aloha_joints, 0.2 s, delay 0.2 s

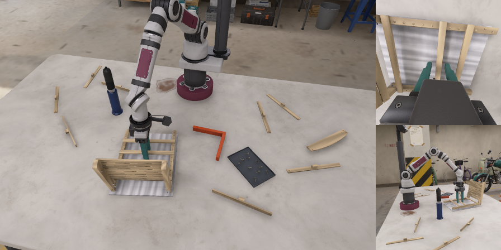R joints 11 48 91 -13 48 57, 439 -86 35, -1 0 -100, -98 -18 1, 34. Camera 993 191 765, -69 -16 -70, -22 98 -1
[0.192, 0.833, 1.592, -0.222, 0.836, 0.987, 0.43]

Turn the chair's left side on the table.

[0.192, 0.833, 1.590, -0.222, 0.838, 0.986, 0.13]
